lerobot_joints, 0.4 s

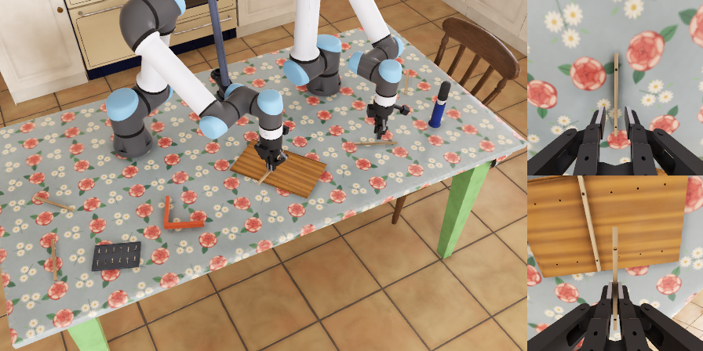R joints 29 18 106 125 90 89, 481 -31 864, 1 0 -100, 86 51 1, 5. L joints -19 1 135 136 90 47, 465 421 826, 0 0 -100, 92 -40 0, 28. Camera 1603 -565 2151, -62 28 -73, 42 91 -1
{"right_j1.pos": 29.3, "right_j2.pos": 18.3, "right_j3.pos": 106.2, "right_j4.pos": 124.6, "right_j5.pos": 90.1, "right_j6.pos": 88.6, "right_grip.pos": 6, "left_j1.pos": -19.4, "left_j2.pos": 1.2, "left_j3.pos": 134.6, "left_j4.pos": 135.7, "left_j5.pos": 90.1, "left_j6.pos": 47.2, "left_grip.pos": 33}

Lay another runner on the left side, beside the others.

{"right_j1.pos": 37.2, "right_j2.pos": 23.4, "right_j3.pos": 103.3, "right_j4.pos": 126.5, "right_j5.pos": 89.7, "right_j6.pos": 89.4, "right_grip.pos": 0, "left_j1.pos": -19.5, "left_j2.pos": 1.2, "left_j3.pos": 134.6, "left_j4.pos": 135.7, "left_j5.pos": 90.0, "left_j6.pos": 47.1, "left_grip.pos": 33}
